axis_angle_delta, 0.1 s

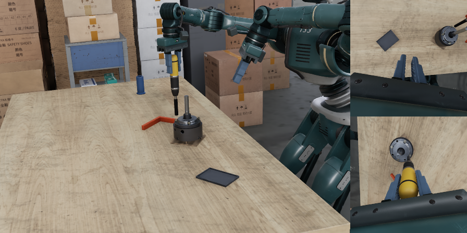R 565 -95 283, 0 0 -100, 87 50 0, 31. L 421 169 293, 42 -11 -90, -26 -96 0, 14. Base. Camera 938 1497 660, -21 -92 -32, -97 24 -6

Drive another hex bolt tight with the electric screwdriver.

right position: 0.3 0.5 -0.3; rotation: 0.35 -0.94 0.02 0.2; gripper: 1.5
left position: 0.0 0.0 0.0
base: 0.0 0.0 0.0
